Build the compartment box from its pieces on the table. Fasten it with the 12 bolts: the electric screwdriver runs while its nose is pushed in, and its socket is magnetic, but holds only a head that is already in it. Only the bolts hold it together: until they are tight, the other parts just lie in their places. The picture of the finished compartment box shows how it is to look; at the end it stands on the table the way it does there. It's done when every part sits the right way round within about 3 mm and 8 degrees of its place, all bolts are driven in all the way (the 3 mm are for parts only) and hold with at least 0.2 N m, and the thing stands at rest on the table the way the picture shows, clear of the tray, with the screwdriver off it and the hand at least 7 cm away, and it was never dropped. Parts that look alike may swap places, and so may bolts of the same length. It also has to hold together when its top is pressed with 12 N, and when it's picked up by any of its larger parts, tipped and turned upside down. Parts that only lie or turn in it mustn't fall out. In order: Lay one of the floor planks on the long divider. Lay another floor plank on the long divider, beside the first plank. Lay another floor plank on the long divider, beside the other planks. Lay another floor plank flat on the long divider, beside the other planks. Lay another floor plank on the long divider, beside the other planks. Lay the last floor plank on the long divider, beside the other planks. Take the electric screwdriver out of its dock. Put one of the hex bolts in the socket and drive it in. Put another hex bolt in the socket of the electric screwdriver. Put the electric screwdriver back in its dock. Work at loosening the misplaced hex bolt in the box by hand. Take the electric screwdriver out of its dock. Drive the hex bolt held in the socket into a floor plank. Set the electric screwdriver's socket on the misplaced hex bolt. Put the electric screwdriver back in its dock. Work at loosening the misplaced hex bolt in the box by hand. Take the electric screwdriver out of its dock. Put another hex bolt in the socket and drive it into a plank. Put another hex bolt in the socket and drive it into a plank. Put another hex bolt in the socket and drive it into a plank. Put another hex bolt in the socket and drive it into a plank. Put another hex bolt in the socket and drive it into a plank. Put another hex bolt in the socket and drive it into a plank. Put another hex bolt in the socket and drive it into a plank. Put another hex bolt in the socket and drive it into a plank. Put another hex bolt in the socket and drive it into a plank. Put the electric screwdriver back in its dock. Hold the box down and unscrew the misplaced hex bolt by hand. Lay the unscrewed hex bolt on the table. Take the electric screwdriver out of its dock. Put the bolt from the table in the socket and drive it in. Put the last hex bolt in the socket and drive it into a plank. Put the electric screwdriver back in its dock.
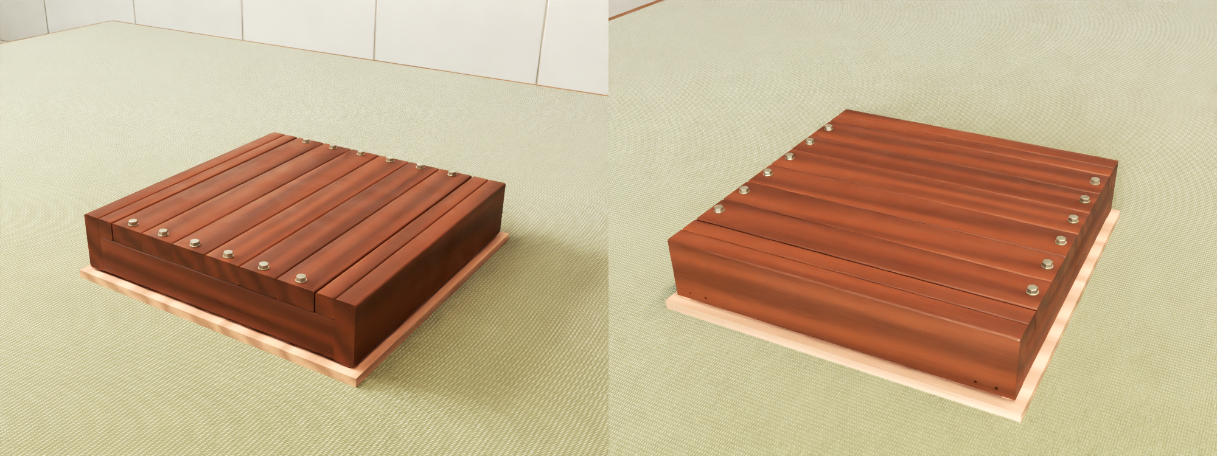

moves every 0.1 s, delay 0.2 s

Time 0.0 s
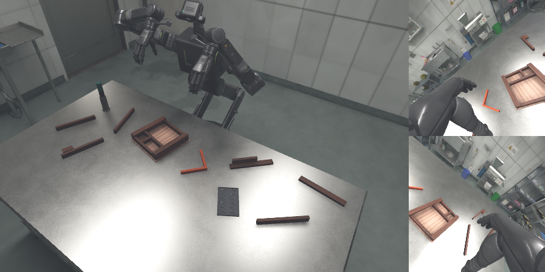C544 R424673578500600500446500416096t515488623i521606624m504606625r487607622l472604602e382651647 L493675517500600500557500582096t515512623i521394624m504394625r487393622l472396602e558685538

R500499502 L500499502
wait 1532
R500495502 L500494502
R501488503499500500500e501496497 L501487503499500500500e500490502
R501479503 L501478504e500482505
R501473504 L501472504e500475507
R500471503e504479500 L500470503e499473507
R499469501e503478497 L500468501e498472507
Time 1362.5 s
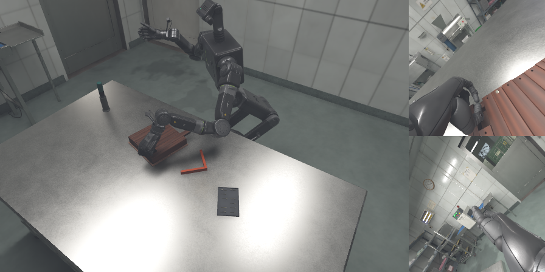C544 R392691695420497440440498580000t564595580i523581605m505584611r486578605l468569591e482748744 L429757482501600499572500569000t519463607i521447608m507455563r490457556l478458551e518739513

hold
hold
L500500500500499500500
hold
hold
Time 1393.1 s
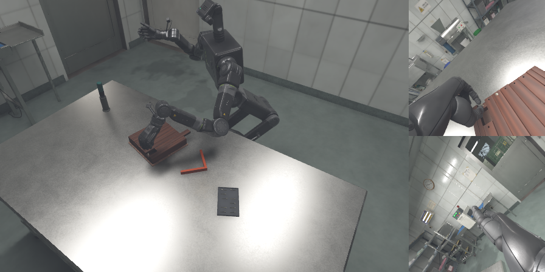C544 R392691695420497440440498580000t564595580i523581605m505584611r486578605l468569591e482748744 L429748486500600500575500567000t516464622i517447622m506457570r490460562l479461556e516737512

Lm500500502r500500502l500500501
Ll500500501
Ll500500501
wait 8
Lt500499500
L500500499500504500500t500496500i500503500
L500501498500509500500t500496500
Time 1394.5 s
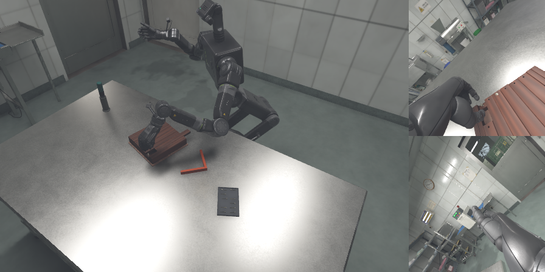C544 R392691695420497440440498580000t564595580i523581605m505584611r486578605l468569591e482748744 L429748486500600500575500567013t515473624i515434625m506457574r490460566l479461559e516737512

L501503496500514500500t500496500i500503500e509496494
L500503496500517501500t500497500i500503500
L500504496500518500500t500499500i500501500
L499503497500518500500t500495499i500506499m500500499r500499498l500500499
L499504496500517500500t501489497i502511497m500500497r500500497l500500497
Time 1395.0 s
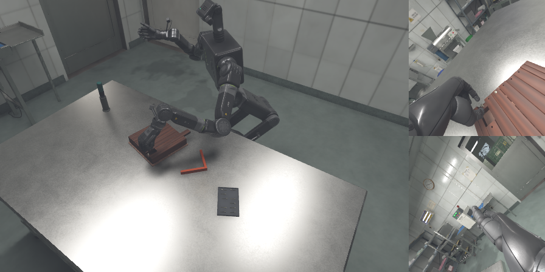C544 R392692695420497440440498580000t564595580i523581605m505584611r486578605l468569591e481748744 L429749484500600500585500552006t515468624i516437625m506457574r490460566l479461559e519736511

L500504496500516501500t501487496i502512496m500500497r500500497l501500497
L500505497500512501500m500500497r500500497l501499497
L500506499500507500500t500496499i500503499m500500497r500500497l501499498
L500506500t500498500i500502500m500500497r500500497l500500498
L500504501t499508503i498493503m500499503r500500504l500501504
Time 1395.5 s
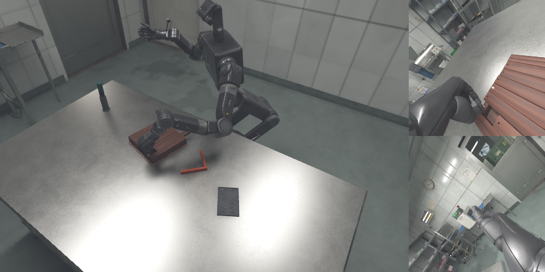C544 R392691694420497440440498580000t564595580i523581605m505584611r486578605l468569591e481748744 L428752482500600500597500526000t516459622i517447622m507457571r490460563l479461556e520735509

Li499493502r500499504
L501501500t500508502r500499504l500499503
Lm500500502r500500502l500500501
Lt500501500
hold
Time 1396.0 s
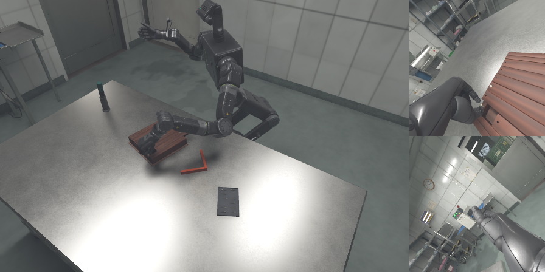C544 R392691695420497440440498580000t564595580i523581605m505584611r486578605l468569591e481748744 L428754483501600500597499524003t515466625i516441625m507456572r490459565l479461559e520735510

Lm500500501
hold
Lt499501500
hold
L501500501
L500501501
L500502500
L500501500500501501500
L501501500
hold
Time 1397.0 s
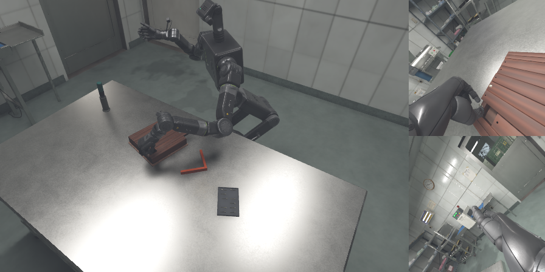C544 R392691695420497440440498580000t564595580i523581605m505584611r486578605l468569591e481748744 L428755483501600500597500524004t515467624i516440625m507456574r490460566l479461559e520736510

hold
hold
Lt498501500
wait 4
Lt499497500i500502500
Lt499496500i500503500
hold
Lt500501500i500503500
L500499501t500501500i500503501
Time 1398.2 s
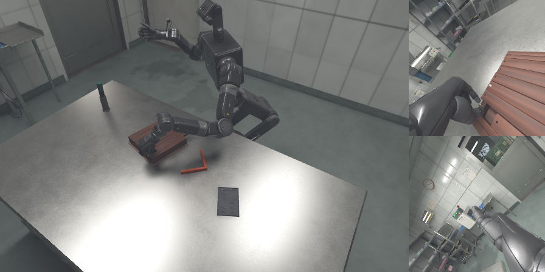C544 R392691695420497440440498580000t564595580i523581605m505584611r486578605l468569591e481748744 L428755482500600500597500523001t515465624i516441625m507456574r490460566l479461559e521736510

Li501504501
Li501505500
Lt500495499i501505498
Lt500491497i501509496m500500498r500500498l500499498
Lt501489497i502511496m500500497r500500497l501500497
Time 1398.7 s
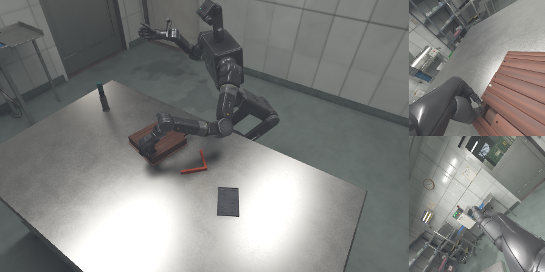C544 R392691694420497440440498580000t564595580i523581605m505584611r486578605l468569591e481748744 L428755482500600500597500523000t515465624i516445627m507456574r490460566l479461559e521736510

Lm500500497r500500497l501500497
Lm500500497r500500497l501500497
Lm500500497r500500497
Lm500500497r500500497l500500498
Lm500500497r500500497l500500498
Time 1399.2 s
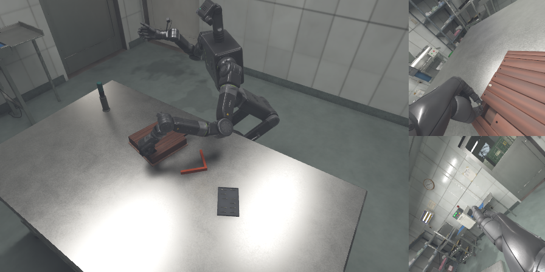C544 R392691694420497440440498580000t564595580i523581605m505584611r486578605l468569591e481748744 L428755482500600500597500523000t514463624i517447626m507456571r490460563l479461556e521736510

Lt503490497m500500497l500500498
Lm500500497r500499497l500499498
Li501509496m500500497
Lm500500497l500499499
Lt501490497m500499498r499499499l500499499
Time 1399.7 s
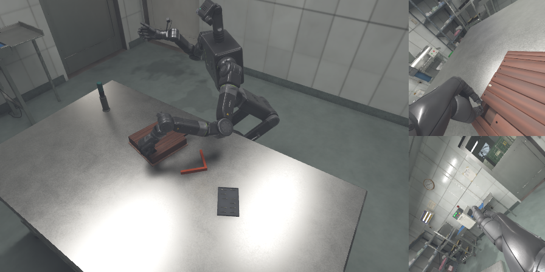C544 R392691694420497440440498580000t564595580i523581605m505584611r486578605l468569591e481748744 L428755483500600500597500523000t515463624i518447626m507456566r490460558l479460552e521736510

L501497500500498500500
L501497500500495500500r500498499l500499499
L500497500500493500500
L500497501500493500500
L500497500500493500500i500509497
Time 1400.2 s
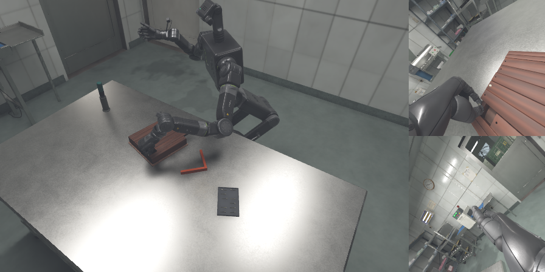C544 R392691694420497440440498580000t564595580i523581605m505584611r486578605l468569591e481748744 L428755482500600500597500526000t516463624i518447625m507455563r490458556l478459551e521736510

L500497500500493500500
L500497500500492500500
L501498501499492500500
L501498501499493500500
L501499501500493500500
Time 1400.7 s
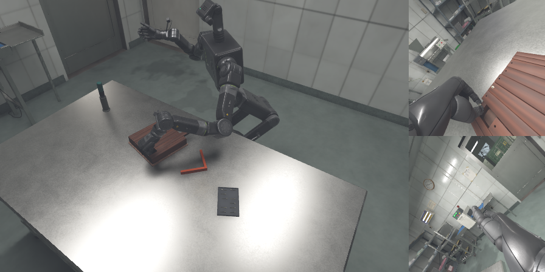C544 R392691694420497440440498580000t564595580i523581605m505584611r486578605l468569591e481748744 L428755482500600500592500539000t516464625i516447626m507455563r490457556l478458550e520737511

L500499501500493500500
L500499501500493500500
L500498501500493500500
L500498500500492500500
L500498501500493500500t502489496
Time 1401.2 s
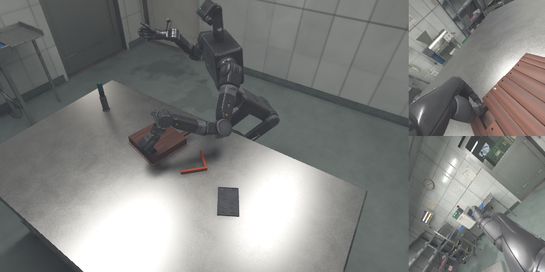C544 R392691694420497440440498580000t564595580i523581605m505584611r486578605l468569591e481748744 L428755482500600500587500550000t515463624i516447626m507455563r490457556l478458550e520738512

L500498501500493500500i501508497
L500497501500493500500
L500497501500493500500
L500497501500494500500t503490497
hold
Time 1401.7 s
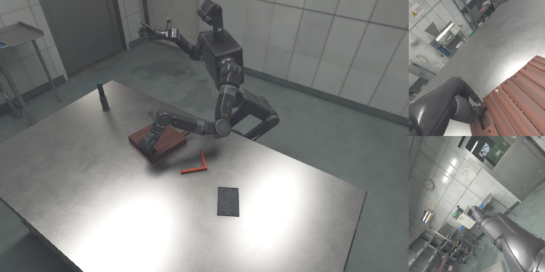C544 R392691694420497440440498580000t564595580i523581605m505584611r486578605l468569591e481748744 L428755482500600500579500561000t514463624i516447626m507455563r490457556l478458550e518739512

hold
hold
hold
hold
L501498500500497500500
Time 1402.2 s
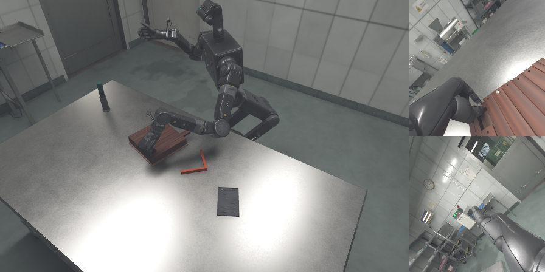C544 R392691694420497440440498580000t564595580i523581605m505584611r486578605l468569591e481748744 L428755482500600500576500565000t514463624i516446626m507455563r490457556l478458550e517739513

L501498500500494500500
L500497501499493500500
L500497501499493500500
L500498501500493500500t504490497
L500498501500493500500
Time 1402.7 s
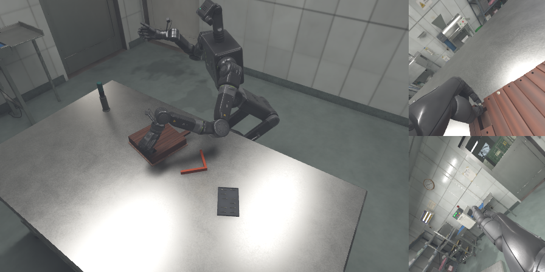C544 R392691694420497440440498580000t564595580i523581605m505584611r486578605l468569591e481748744 L429755482500600500572500569000t514463624i516447626m507455563r490457556l478458550e516739513

L500498501500493500500
L500499502500493500500
L500500502500493500500
L499500501500493500500t503491497
L499499501500492500500
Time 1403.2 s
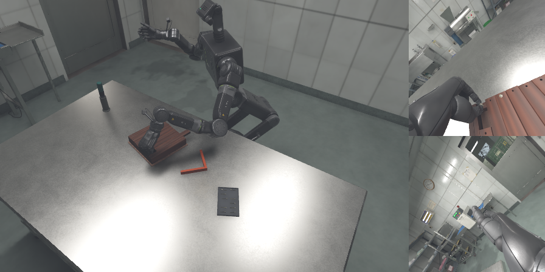C544 R392691694420497440440498580000t564595580i523581605m505584611r486578605l468569591e481748744 L429755482500600499562500579000t515462624i516447626m507455563r490457556l478458550e514740514

L499499502500492500500
L500500502500493500500t504491497
L500501502500493500500
L500501502501493500500
L499501502501493500500
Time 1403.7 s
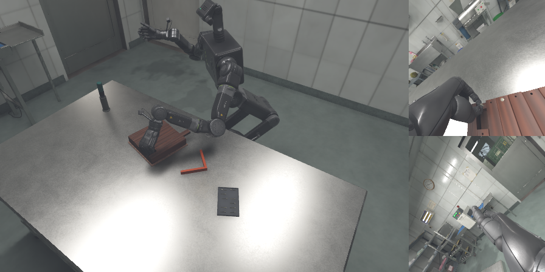C544 R392691694420497440440498580000t564595580i523581605m505584611r486578605l468569591e481748744 L429754482500600499552501586000t514461624i516447625m507455563r490457556l478458550e512740516

L499501502500493500500
L499501502500493499500
hold
Lt505492498
L499501501500500500500
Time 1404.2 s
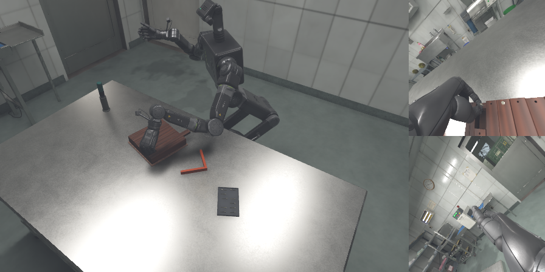C544 R392691694420497440440498580000t564595580i523581605m505584611r486578605l468569591e481748744 L429755482500600500539500592000t514461623i516447625m507455563r490457556l478458550e509741517

hold
hold
Lt504495498i501505498
Lt500499500i500501500
Lt500501500i500499500
Lt500501500i500499500
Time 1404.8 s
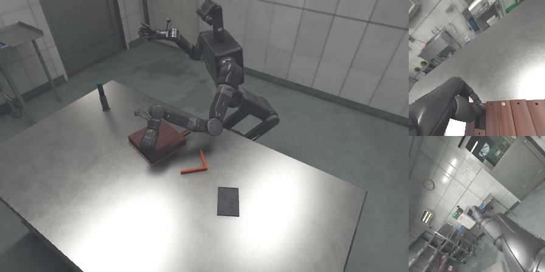C544 R392691695420497440440498580000t564595580i523581605m505584611r486578605l468569591e481748744 L429754482500600499538501592000t514461624i516447625m507455563r490457556l478458550e508741517

Lt501501500i500498500
Lt501502500i500498500
Lt501503499i499497499
hold
Lt501501500i500497500m500500502r500501502l500501501
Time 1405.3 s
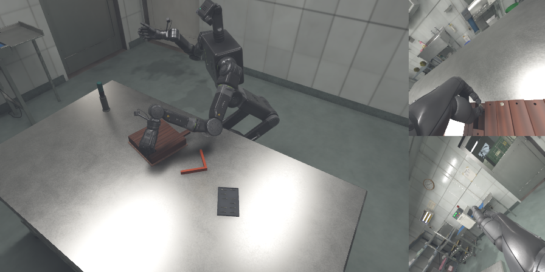C544 R392692695420497440440498580000t564595580i523581605m505584611r486578605l468569591e481748744 L429755482500600500538500592000t513464624i516444626m507455563r490457556l478458550e508741517

Lm500502504r500501504l500501503
Li500498501m500501508l500502506
Lm500500505r500501506
Lm500500502l500500502
Lm499500502r500501505l501500502
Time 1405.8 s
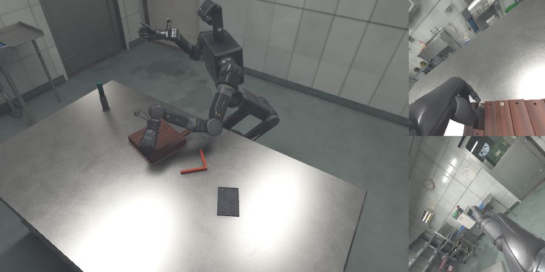C544 R392692695420497440440498580000t564595580i523581605m505584611r486578605l468569591e481748744 L429755482500600500538500592003t514467624i516440626m507457567r490458559l478460554e508741517

Lt501500500r500500502
Lm500500502r500500502
Lm500500502l500500502
Lm500500502
L501497500m500500502
L501495500
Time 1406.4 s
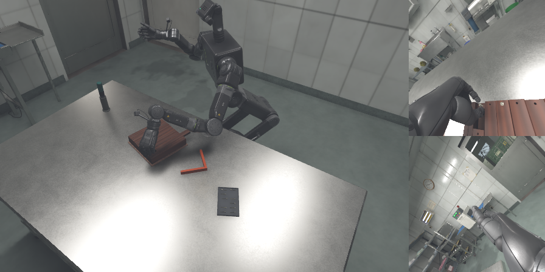C544 R392692695420497440440498580000t564595580i523581605m505584611r486578605l468569591e481748744 L429755482500600500538500592004t515467624i516440626m506456573r491460566l479461559e508741517

L501493501500502500500t500506500i499494499
L501492502500504500500
L501491502500508500500i499495500
L501491503500512501500
L502491504500515501500
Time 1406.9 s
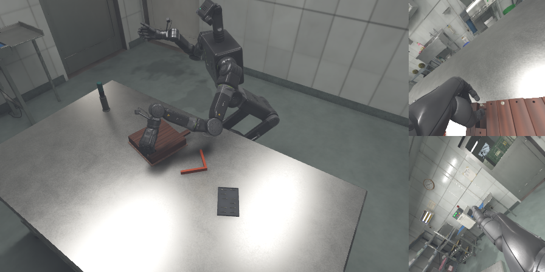C544 R392692695420497440440498580000t564595580i523581605m505584611r486578605l468569591e481748744 L429753483500600500542500591011t515472624i515435625m506456574r491460566l479461559e508740517

L502492505500517500500
L502492505500517500500
L502492505500517500500
L502493504500514500500
L502495502500510500500
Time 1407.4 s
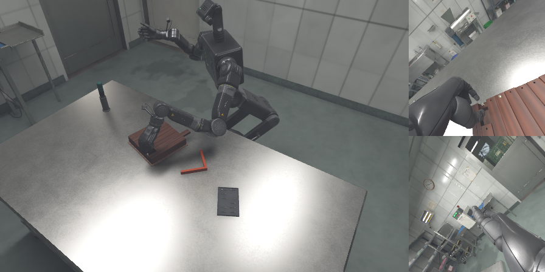C544 R392691695420497440440498580000t564595580i523581605m505584611r486578605l468569591e481748744 L429749485500600499563500578012t515472624i515434626m506456574r491460566l479461559e513739514

L501497501501506500500
hold
hold
hold
hold
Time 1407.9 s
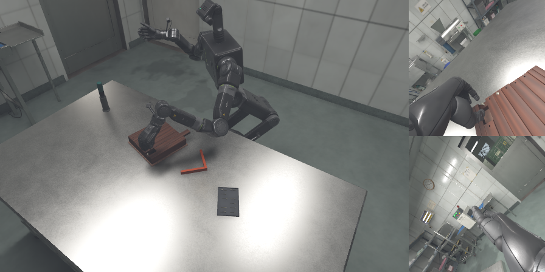C544 R392692695420497440440498580000t564595580i523581605m505584611r486578605l468569591e481748744 L429747486500600500575500566012t515472624i515434626m506456574r491460566l479461559e515738513

hold
hold
hold
hold
hold
hold
L501499501
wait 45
L500499500
L499499501499501500500
L498500501
L499499501500501500500
hold
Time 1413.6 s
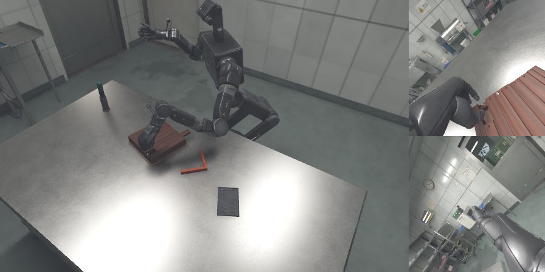C544 R392691695420497440440498580000t564595580i523581605m505584611r486578605l468569591e481748744 L429747486500600499575500566012t515472624i515434626m506456574r491460566l479461559e515738513

hold
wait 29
L500501499t500497501i500505500
L499505495t500496501
L498509492t500495500
L498511492t501495499i501505499r500500499
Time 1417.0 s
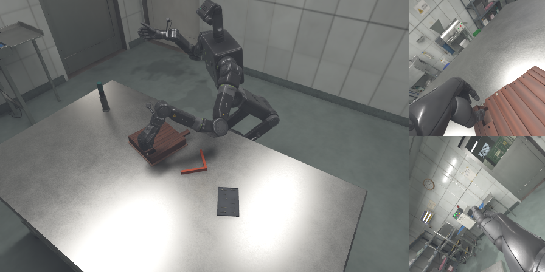C544 R392691695420497440440498580000t564595580i523581605m505584611r486578605l468569591e481748744 L429748486500600500576500565010t515471625i515436626m506456574r491460566l479461559e515738513

L499510494t500498500i500501500r499500500
L500508498
L500504500
hold
hold
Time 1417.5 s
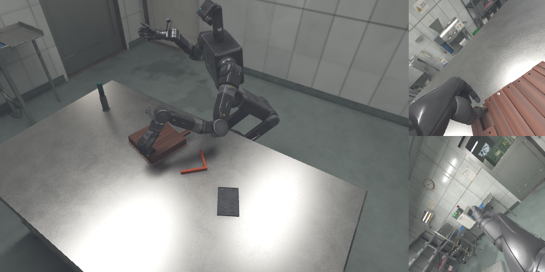C544 R392692694420497440440498580000t564595580i523581605m505584611r486578605l468569591e481748744 L428753483500600500576500565004t515467625i516440626m506456574r490460566l479461559e515739513

hold
hold
hold
hold
L501499500
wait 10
L501500501
L501501501
L501502500
L501502500
hold
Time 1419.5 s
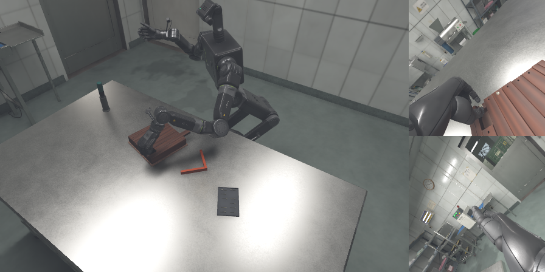C544 R392692695420497440440498580000t564595580i523581605m505584611r486578605l468569591e481748744 L428754483500600500576500565004t515467625i515440626m506456574r490460566l479460559e516739513

L500500501
hold
L500500500
hold
hold
hold
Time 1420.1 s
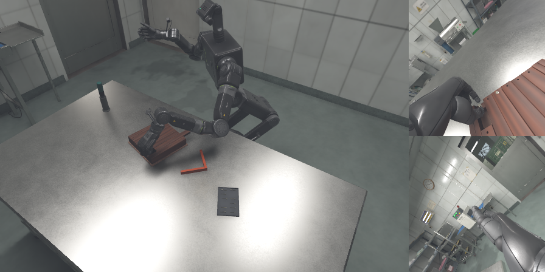C544 R392692695420497440440498580000t564595580i523581605m505584611r486578605l468569591e481748744 L428755483500600500576500566004t515467625i515440626m506456574r490460566l479460559e516740514

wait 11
Lt500494500i501506500
hold
Lt500494500i501507500
Lt500497499i500505499
Lt501493497i501506497m500500499r500500499
Lt501489496i502510496m500500497r500500497l500500497
Lt501488496i502510496l501500497
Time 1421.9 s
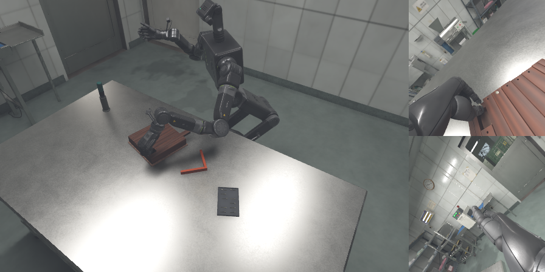C544 R392691695420497440440498580000t564595580i523581605m505584611r486578605l468569591e481748744 L428755483500600500576500565000t515464625i516445626m506456574r490460566l479460559e516740514

Lm500500497r500500497
Lm500500497r500500497l501499498
Lm500500497l501500498
Lm500500497r500500497l500500498
Lm500500497l500500498
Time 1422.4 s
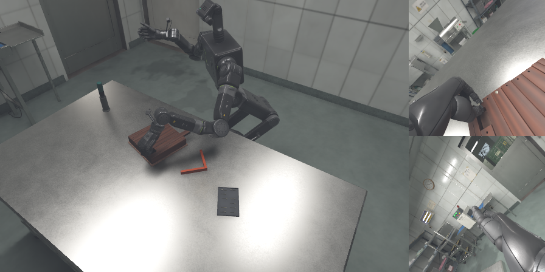C544 R392692694420497440440498580000t564595580i523581605m505584611r486578605l468569591e481748744 L428756483501600500576500565000t515463625i517446625m506456570r490460562l479460556e516740514

Lm500500497r500499497l500500498
Lm500500497l500499498
Li501508497m500500497r500499498l500499498
Lm500499498r500499498
Ll500499499
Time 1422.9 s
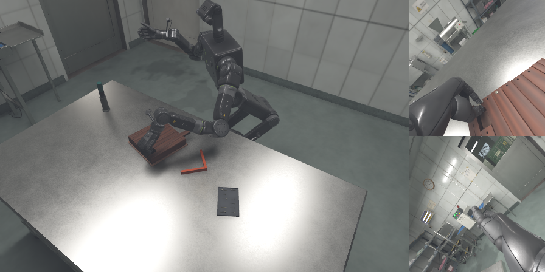C544 R392691694420497440440498580000t564595580i523581605m505584611r486578605l468569591e481748744 L428755483500600500576500565000t515463625i517446625m506456565r490459558l478460553e516740514

Lm500499499r500499499
Lr500498499
hold
hold
hold
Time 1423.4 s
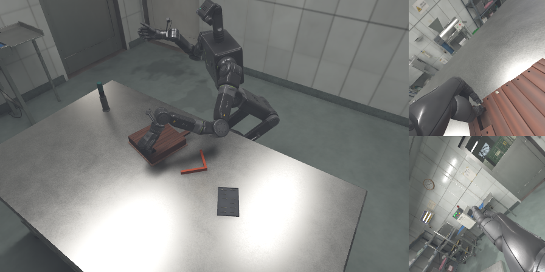C544 R392691694420497440440498580000t564595580i523581605m505584611r486578605l468569591e481748744 L428755483500600500576500566000t515463625i517446625m506455563r490458556l478458551e516740514

hold
Lt501492497i501508497m500500501r500500501l500500501
Lt500502500i501498500m500500502r500501502
Lt499505500i501495500m500500503l500501502
Lt496503500i503496500r500501502
Lt494500500i506499500m500500502r500500502l501501502
Lt492496500i508503500
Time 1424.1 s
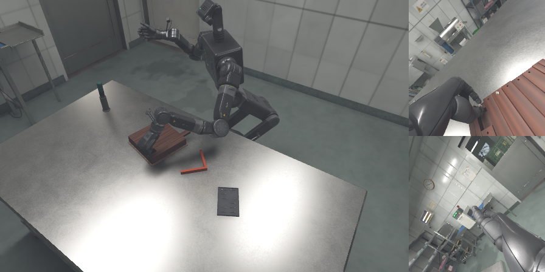C544 R392691694420497440440498580000t564595580i523581605m505584611r486578605l468569591e481748744 L428755482500600500576500566001t515466625i517444625m506455565r490458557l478458552e516740514

Lt493495500i506505500m500501502r500500501
Lt499494500i501506500r500500501l500500501
Lt504491499i496509498r500500501
Lt507489498i495511497m500500501r500500501l500500501
Lt509493499i496507498
